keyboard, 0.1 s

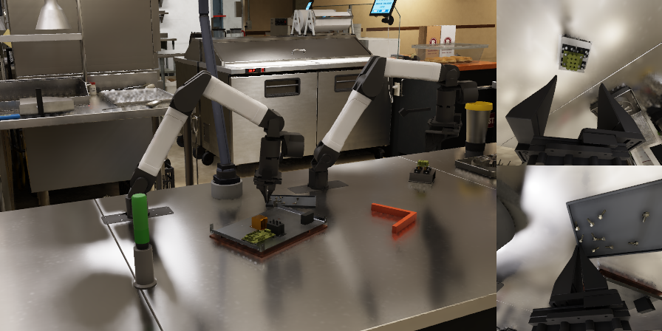R 49 531 1550, -9 100 -2, 99 8 -14, 3. L 600 426 1771, 5 99 10, 43 -12 89, 74. Camera 1307, 0 26 96, 100 2 0

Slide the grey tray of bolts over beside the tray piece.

R> d13 s1 e1 l1 x3
